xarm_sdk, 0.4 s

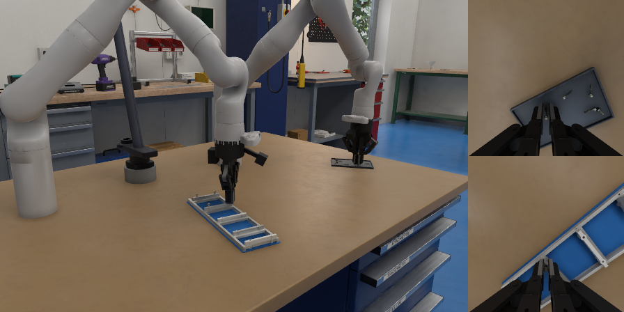R 382 48 48, 0 1 -100, 58 -82 -1, 6. L 384 670 33, 0 0 -100, -99 -12 0, 8. Camera 1093 -584 408, -71 65 -26, 67 74 1
right.set_servo_cartesian([382.4, 48.3, 48.1, -179.6, -0.6, 35.2])
right.set_gripper_position(59)
left.set_servo_cartesian([383.6, 670.1, 32.8, 179.8, -0.2, -83.0])
left.set_gripper_position(80)

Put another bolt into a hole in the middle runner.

right.set_gripper_position(1)
left.set_servo_cartesian([382.5, 670.1, 24.2, 179.8, -0.2, -83.0])
left.set_gripper_position(90)
